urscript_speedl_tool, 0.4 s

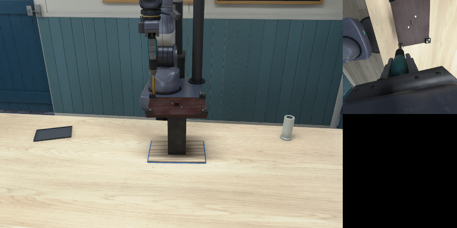R -68 292 1105, 0 100 0, 6 0 -100, 34. Base. Camera 649, 0 43 90, 100 1 0

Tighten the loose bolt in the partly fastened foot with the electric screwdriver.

speedl(in_tool([-0.002, 0.003, -0.043, 0.00, 0.00, 0.00]), a=5)
rq_move(255)
set_base([0.000, 0.000, 0.000])
